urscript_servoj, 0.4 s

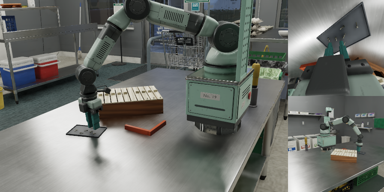R joints -32 66 12 80 -22 40 -27, 433 310 32, -1 -8 -100, 99 -14 0, 24. Camera -332 1118 513, 51 -80 -31, -85 -53 -3
servoj([-0.5577, 1.1483, 0.2075, 1.4017, -0.3831, 0.6895, -0.4717])
rq_move(190)

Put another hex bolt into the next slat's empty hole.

servoj([-0.5601, 1.1545, 0.2057, 1.3913, -0.3784, 0.6928, -0.4626])
rq_move(223)
